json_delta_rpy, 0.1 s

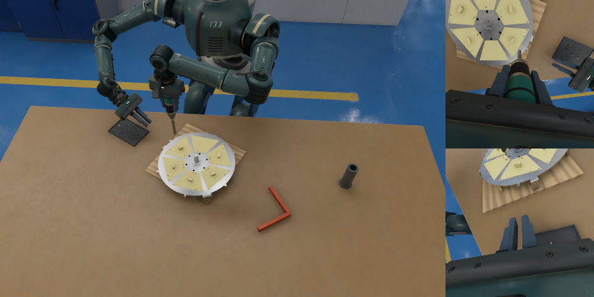R 426 -73 65, -7 83 -56, 99 -1 -14, 9. L 431 78 254, 0 0 -100, 12 -99 0, 36. Base. Camera 1065 728 1173, -50 -34 -80, -56 83 0

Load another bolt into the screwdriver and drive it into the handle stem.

{"right": {"position": {"x": 6.1, "y": -11.2, "z": -2.1}, "rotation": {"roll": -5.6, "pitch": 1.5, "yaw": -1.8}, "grip": 0.09}, "left": {"position": {"x": 7.1, "y": 22.5, "z": 0.4}, "rotation": {"roll": -0.1, "pitch": 0.0, "yaw": 3.1}, "grip": 0.20}}
